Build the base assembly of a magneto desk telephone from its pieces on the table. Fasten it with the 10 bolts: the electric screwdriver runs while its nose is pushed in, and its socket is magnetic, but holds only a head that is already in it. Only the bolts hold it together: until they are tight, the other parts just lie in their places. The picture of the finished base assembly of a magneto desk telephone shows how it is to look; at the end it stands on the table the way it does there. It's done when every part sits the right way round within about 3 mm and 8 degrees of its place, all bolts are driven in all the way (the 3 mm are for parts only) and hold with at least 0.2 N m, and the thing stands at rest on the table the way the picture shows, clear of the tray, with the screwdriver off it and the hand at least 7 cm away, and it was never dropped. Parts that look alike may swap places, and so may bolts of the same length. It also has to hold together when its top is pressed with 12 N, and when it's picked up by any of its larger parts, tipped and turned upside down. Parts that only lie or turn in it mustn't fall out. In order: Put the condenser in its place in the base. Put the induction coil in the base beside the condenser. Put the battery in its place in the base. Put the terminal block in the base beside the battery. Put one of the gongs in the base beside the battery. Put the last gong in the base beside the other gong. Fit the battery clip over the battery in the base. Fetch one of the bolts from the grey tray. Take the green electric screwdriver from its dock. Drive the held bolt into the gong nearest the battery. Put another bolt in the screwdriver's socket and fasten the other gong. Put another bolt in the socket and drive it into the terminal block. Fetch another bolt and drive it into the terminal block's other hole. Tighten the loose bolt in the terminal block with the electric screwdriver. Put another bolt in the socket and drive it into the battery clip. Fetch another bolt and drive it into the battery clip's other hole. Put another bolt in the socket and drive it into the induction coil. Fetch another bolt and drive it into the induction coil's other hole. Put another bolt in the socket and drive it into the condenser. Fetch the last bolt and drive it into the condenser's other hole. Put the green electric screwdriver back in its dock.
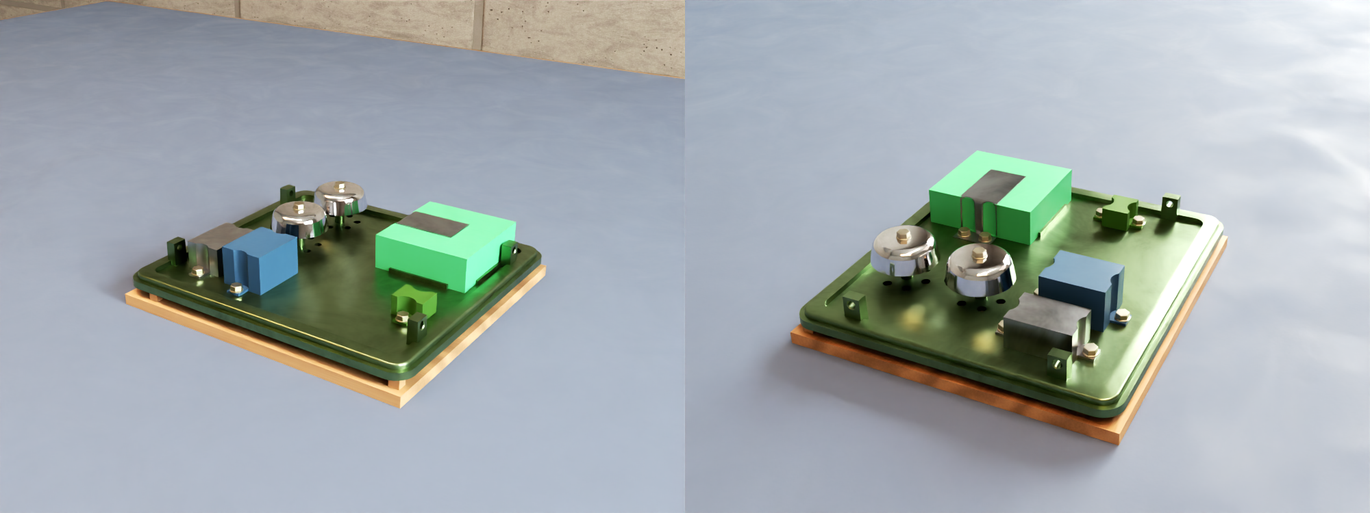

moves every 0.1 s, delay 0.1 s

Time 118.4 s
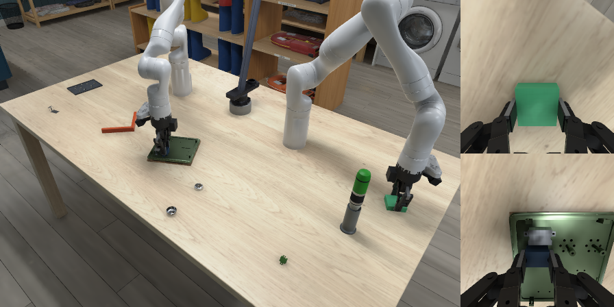C538 R439698517498600500518500598031e453564571 L634704452500600501482501402053e596559474

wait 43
R500501500500500500515
R500501500500500500507
hold
hold
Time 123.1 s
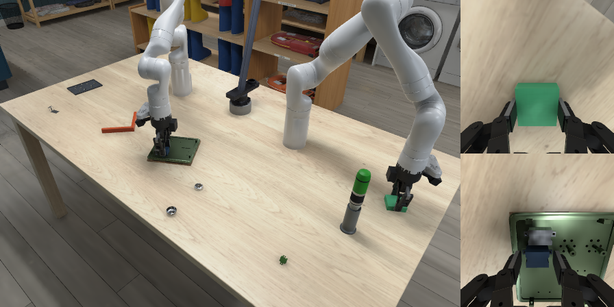C538 R439699517498600500518500598046e453564571 L634704452500600501482501402053e596559474

hold
hold
R500499500
R500496500 L500493500
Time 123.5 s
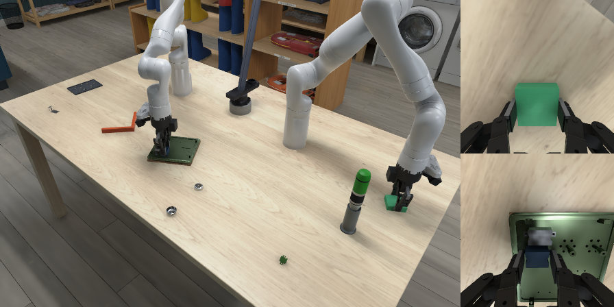C538 R439699517498600500518500598038e453564571 L634704452500600501482501402053e596559474

R500492500 L499484501
R499488499500500499500 L494472503499501501500
R499486500500501498500 L484464508500503504500
R498482499499502497500 L469469516500506508500
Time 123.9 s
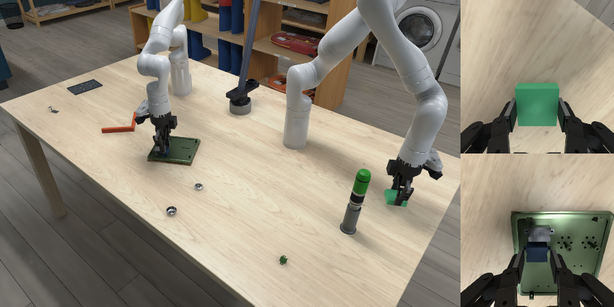C538 R439695517499600500518500598038e452563573 L632696453498600500481500402053e593555478

R499480499499502496500 L459477521499508511500
R497481498499503493500 L452484525499509513500
R496483498499504490505 L451484523499509513500
R495486498499506488500 L451485523499509514500
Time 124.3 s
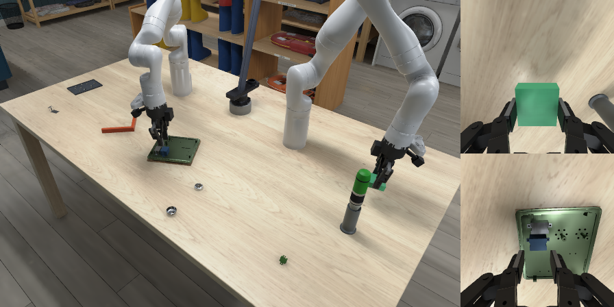C538 R438687517507600499522500598038e448558576 L614687462483599500470495405053e590547490

R494487498498506487500 L450485524499509514500
R493489497498507486500 L451485523499509514500
R493490497498508484505 L450486522500509513500
R494491497498508483500 L450487521499509513500
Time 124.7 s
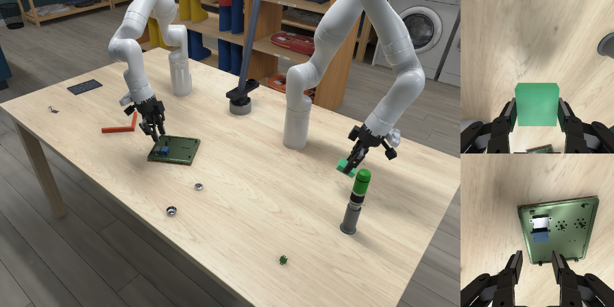C538 R436682515525597494531498595048e435556578 L593682472465593503459487410053e589542498

R493491498497508484500 L449486520499509514500
R494491497497508484500 L448487519499509514500
R493491497498508483504 L448487518499509514500
R492490496498508483500 L448487517499510513500
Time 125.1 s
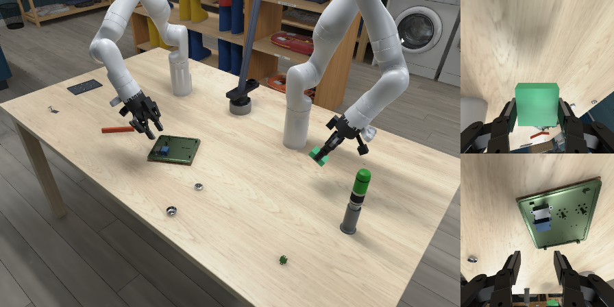C538 R433678514545588487540493591052e421557580 L571676480448585507451477416053e587540503

R492490497497507484500 L447487515499509513500
R494490497497507484500 L446488514500509513500
R493491497498508483505 L445488514500509514500
R493490497498508483500 L446488513499509514500
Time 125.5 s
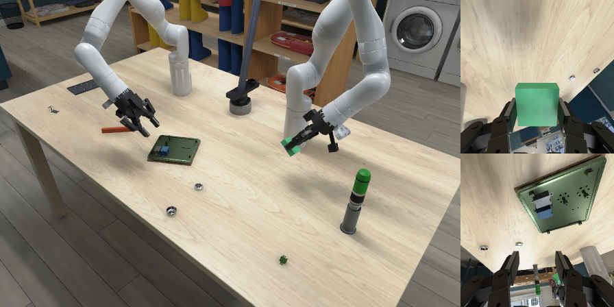C538 R430673513562575478548486587057e408560581 L549671486435574515445466424053e586540503

R492491497498508484500 L446489512499509514500
R492490497497508484500 L446489511499509513500
R492490497497508483505 L446489510499509513500
R492490497497508483500 L446489508499508513500
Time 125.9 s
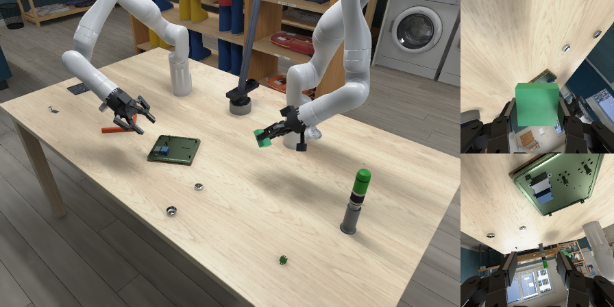C538 R427669511575558468553477581062e396565583 L526667491425561523442455432053e585542496

R493490496497508484500 L445490506500508514500
R493490496498508484500 L445491506499509513500e496520463
R492490497498508484505 L445492505499508513500
R493491497497507484500 L445491505499508513500
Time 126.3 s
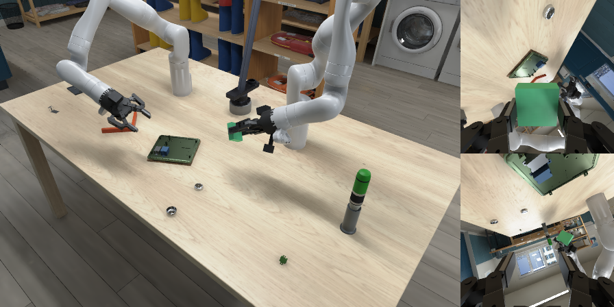C538 R424665510581541458556468577062e384571585 L506664493419549532443445439053e582548483

R493490497497507484506 L445491503499508513500
R494490497498507484500 L445492502500508513500
R493490496498508485500 L444493502500508513500
R494491496497507486500 L444493500499508513500
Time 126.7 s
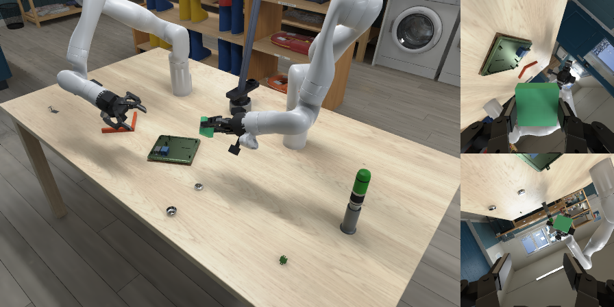C538 R421661509583519447555457571073e375579587 L480660495416533543447433448053e574558468

R496491495497506487500 L443492500499508512500
R498493494498506488500 L444493499500508512500
R501493493499505490500 L445494500500508512500
R504496493499504493500 L448495499499507512500
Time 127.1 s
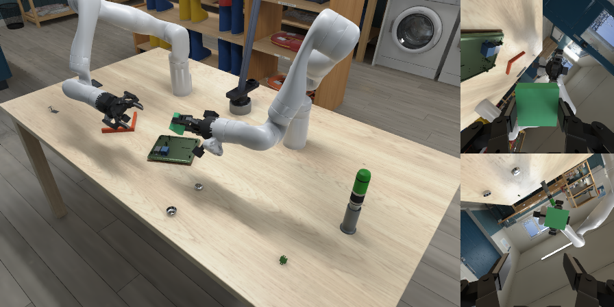C538 R419657506580504440553450568073e368586588 L459658495417520552453425454053e561571456

R508497492499502496500 L451494499499507511500
R509499492499501497500 L459495498500505509500
R507498493 L466496498500504507500
R505499495 L476497498500503505500
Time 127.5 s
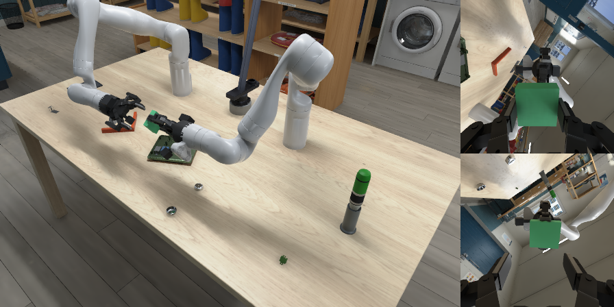C538 R422656503578497437552447567073e367589587 L439656495421509561460418460053e547584449

R505499496 L485498499500502503500
L493499499
R501500499 L497499500500500501500
hold
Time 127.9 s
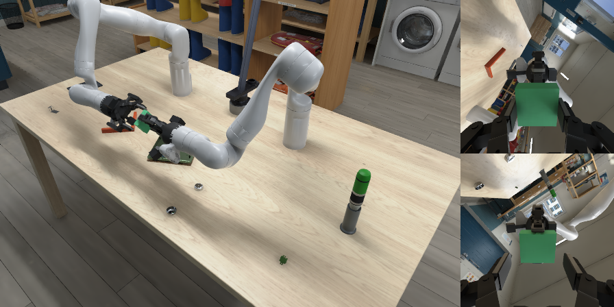C538 R424656502578496437552447567073e368589586 L432655494422505563463416461053e541588448

hold
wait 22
R501500500
R505500497
R510500494
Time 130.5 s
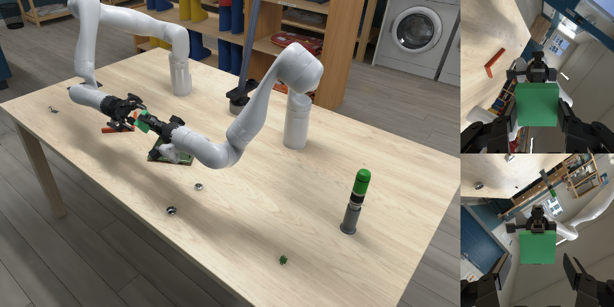C538 R424656501578497437552447567073e368589586 L432655494422505563463415461053e541588448

R511499493
R508500493
R506500494
R506500496
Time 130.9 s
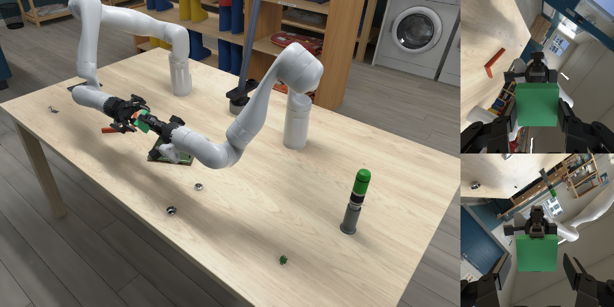C538 R427656499578496437552447567073e370589584 L432655494423505563463415461053e541588448

R504500497
R503499498
R502499498
R500499499500500500460
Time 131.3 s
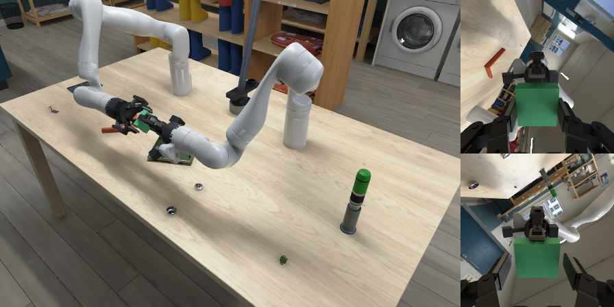C538 R430656497578496437552447567073e371589583 L432655494422505563463415461053e541588448

R500500499500500500460
R500500500500500500460
R500500500500500500460
R500500500500500500490
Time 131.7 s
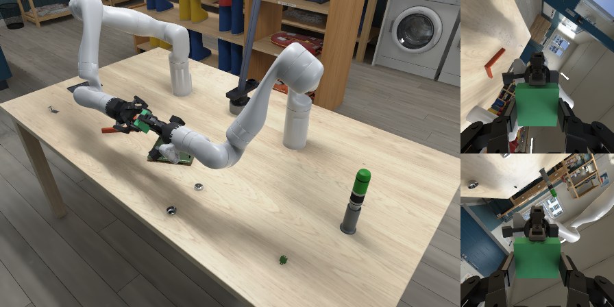C538 R430656497578497437552447567058e371589583 L432655494422505563463415461053e541588448

R500500500500500500490
R500500500500500500490
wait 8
Re493502507
hold
hold
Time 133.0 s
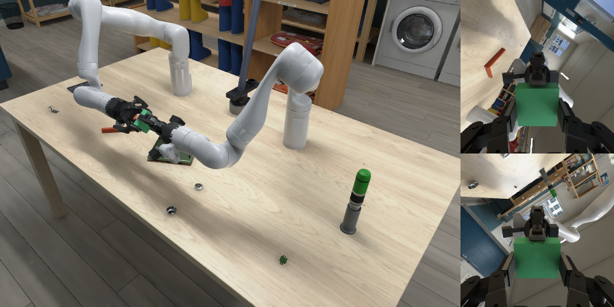C538 R430655497578497437552447567057e370589584 L432655494422505563463415461053e541588448

hold
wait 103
L500500500500500500515
L500500500500500500513
hold
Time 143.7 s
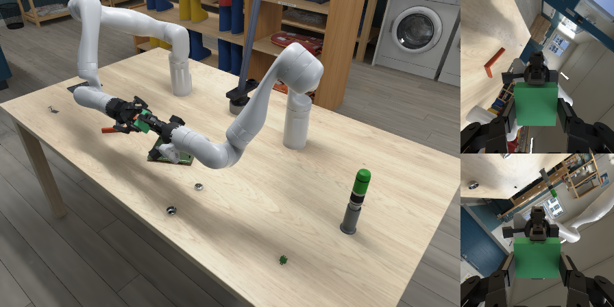C538 R429656497578497437552446567057e369590584 L432655494423505563463415461067e541588448

hold
R500497501 L501501499
R497500505500499502500 L506500495
R495502511501498505500 L513499490
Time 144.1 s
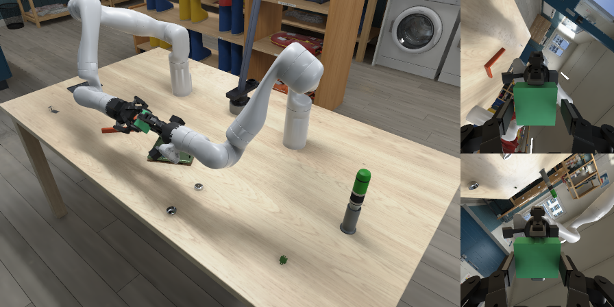C538 R430656497578497438552447567057e369590584 L432655494423505563463415461066e541588448

R500507514502495511500 L522499482
R511511516502491518500 L528501476499500499500
R518515517503488524500 L534504469495502497500
R519516518504487526500 L537507466491504494495
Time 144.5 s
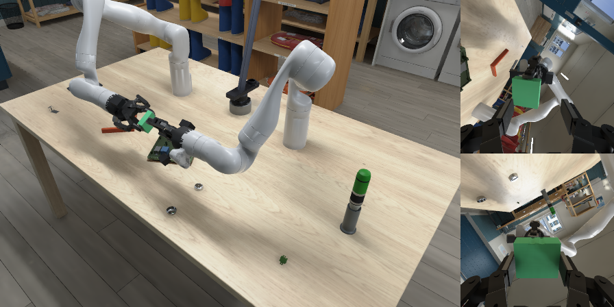C538 R431660504582514445555455571057e373583586 L442655486422507563462415462066e548587447

R519516519504486527500 L538511464488504491500
R519516520504485528500 L537513465486505489500
R518516520504486529500 L537513465485506489500
R518516520504486529500 L537513464485506489494
